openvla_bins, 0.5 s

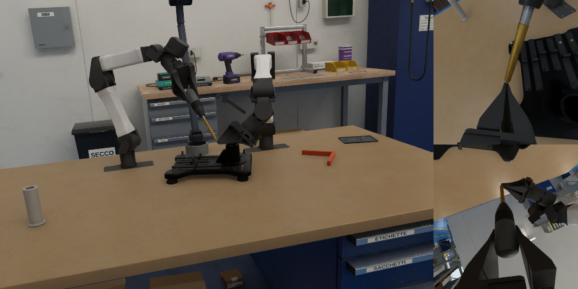R -85 -162 1425, 51 63 -58, 86 -38 34, 37. L 11 -13 1378, -68 73 9, 27 13 95, 1. Camera 1251, -6 -96 -26

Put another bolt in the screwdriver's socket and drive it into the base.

129 127 128 128 128 127 93 129 127 129 127 128 127 0
